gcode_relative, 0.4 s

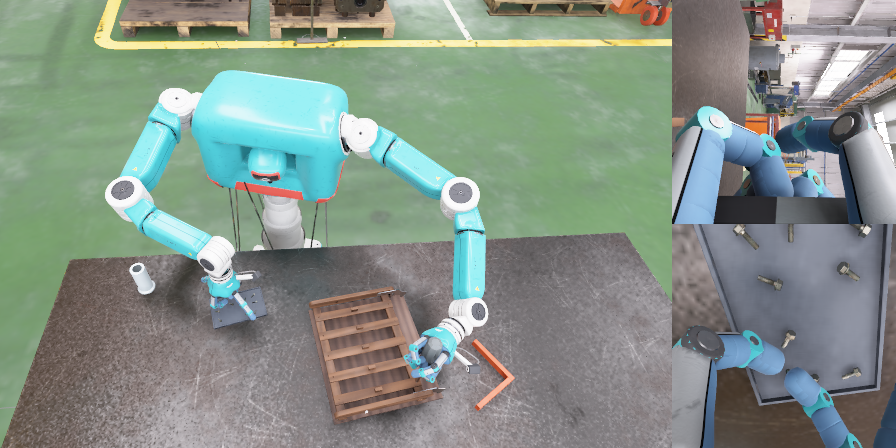R 466 -24 24, 0 0 -100, 89 -45 0, 6, tips 0 -9 111, 96 0 108, 0 10 111, -96 0 108. L 650 476 193, 83 -56 -1, 41 59 69, 0, tips 0 3 115, 6 0 79, 0 -11 78, -8 0 78. Base. Camera 1047 340 1105, -65 -8 -76, -18 98 4

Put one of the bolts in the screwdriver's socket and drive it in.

T1 G91 G1 X0.0 Y0.0 Z0.0 A0.0 B0.0 C0.0 S6.7
T2 G91 G1 X-0.9 Y2.4 Z-1.2 A0.0 B0.0 C0.0 S2.9
T2 M100 (index) 0.5 0.0 -1.0
